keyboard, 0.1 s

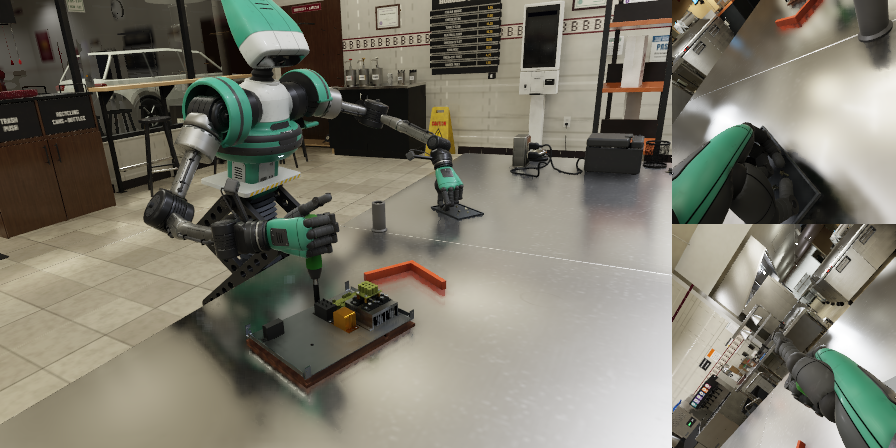R -14 283 875, 88 -5 48, 48 -8 -88, 0, tips 67 95 80, 22 46 77, 5 44 77, -11 42 75, -29 45 75. L 318 482 1480, 0 100 0, -10 0 99, 6, tips 17 -32 106, 18 -62 108, 7 -44 74, -10 -40 66, -22 -39 59. Base. Camera 484, -2 32 95, 100 6 0

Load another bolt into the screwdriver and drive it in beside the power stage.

R> r2
